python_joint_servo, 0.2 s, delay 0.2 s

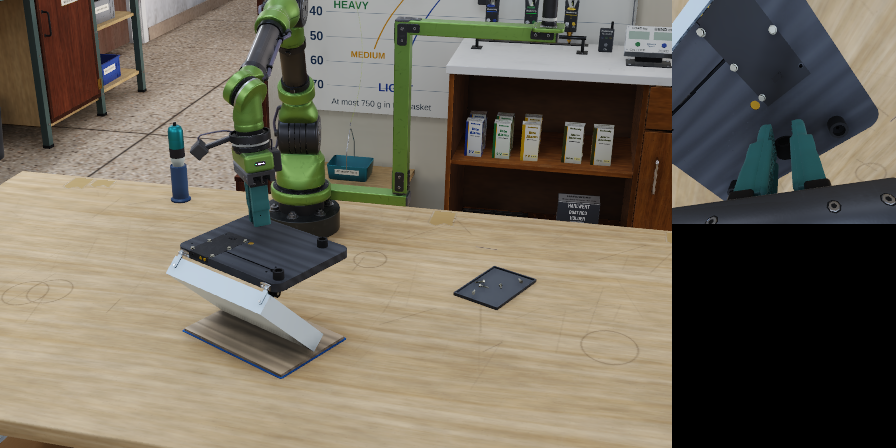R joints -10 17 -6 94 -16 79 -146, 421 56 204, 3 8 -100, -82 -57 -7, 17. Camera 1824 575 840, -88 -24 -40, -26 97 -1
arm.servo_j([-0.173, 0.291, -0.099, 1.641, -0.277, 1.387, -2.544])
arm.gripper.move(0.017)

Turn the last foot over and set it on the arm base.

arm.servo_j([-0.111, 0.259, -0.154, 1.679, -0.062, 1.334, -2.240])
arm.gripper.move(0.000)
